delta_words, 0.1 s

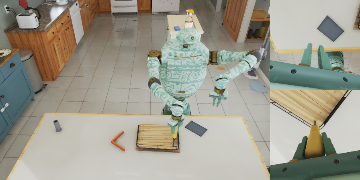R 227 1104 996, 0 100 -1, 75 1 66, 34. L 534 1034 1166, -1 100 0, -94 -1 33, 16. Base. Camera 1305, -2 60 80, 100 4 0

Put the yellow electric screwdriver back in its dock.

R left 1 down 7 away 1 tipaway 0 close 34 L near 1 B500500500
